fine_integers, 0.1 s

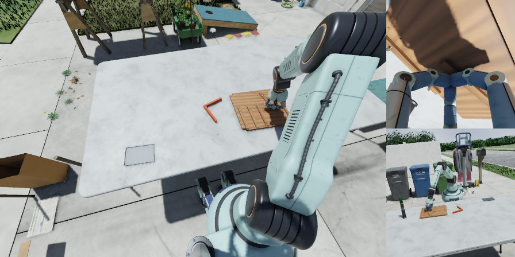R 392 -395 33, -7 -35 -94, 94 30 -18, 0, tips 0 -8 132, 7 3 133, -7 3 132. Base. Head -14 62. Camera 41 195 650, 46 -11 -88, -24 -97 0
39173,-39515,3288,17092,24069,-4916,0,0,-779,13199,672,325,13278,-720,328,13186,0,0,0,-2446,10811

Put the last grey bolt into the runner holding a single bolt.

39148,-39611,3338,17100,24070,-4921,41,0,-444,13113,169,45,12836,-517,128,13084,0,-1,0,-2471,10793
